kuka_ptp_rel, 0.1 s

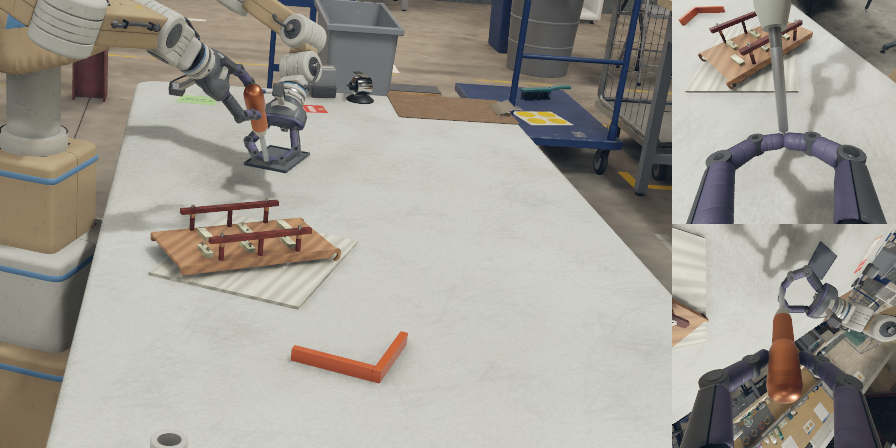R joints 77 29 -96 113 -22 -27 48, 423 27 221, 40 73 -55, -36 68 64, 29, tips 0 -23 145, 0 22 145. L joints 54 37 -71 70 -55 21 114, 418 145 71, 0 -76 -65, -100 0 0, 0, tips 0 7 129, 0 -6 129. Torso joints 534. Base. Camera 1030 -1779 739, -22 91 -36, 96 27 9

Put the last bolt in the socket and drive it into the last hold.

R: PTP_REL {A1 1.22, A2 -1.60, A3 1.11, A4 -0.59, A5 -4.64, A6 -0.50, A7 7.81}
R: GRIP(14.0)
